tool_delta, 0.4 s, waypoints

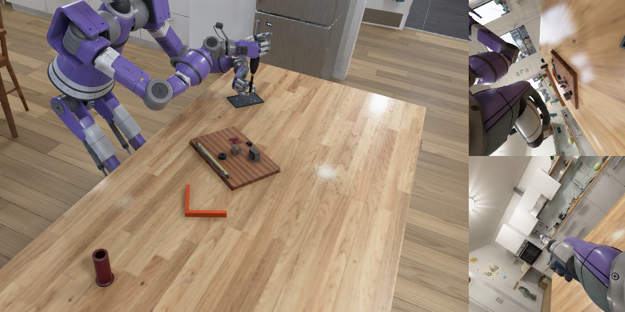R 172 614 1533, 70 -3 71, 71 -1 -70, 0, tips 65 95 80, 22 48 83, 5 44 81, -11 43 80. L 137 828 1482, 67 19 -72, 72 3 69, 0, tips 18 -39 106, 19 -51 108, 7 -45 62, -10 -43 56. Base. Camera 1717, 5 62 79, 100 -8 0

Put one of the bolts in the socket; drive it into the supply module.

R500500500500499500500t499500500i500500496m500500495r500499497 L500502500493500499501t501495497i501505497m500500501r500500500 B500500500
